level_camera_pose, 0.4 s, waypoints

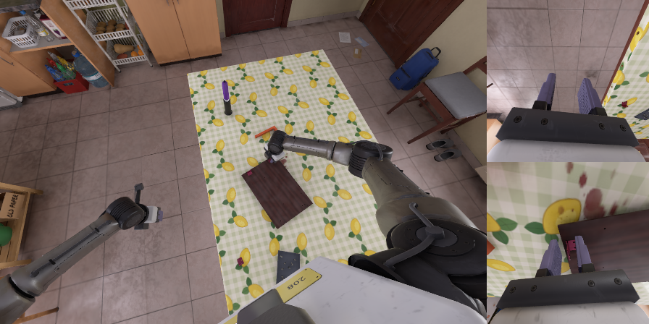R 148 836 352, 0 100 0, 54 0 -84, 26. L -352 714 47, 0 100 0, 100 0 7, 40. Base. Camera 872, 0 93 36, 100 0 0
R537709338500600500554500416026 L412678262500600500600500507040 B500500500

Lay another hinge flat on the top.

R537695338
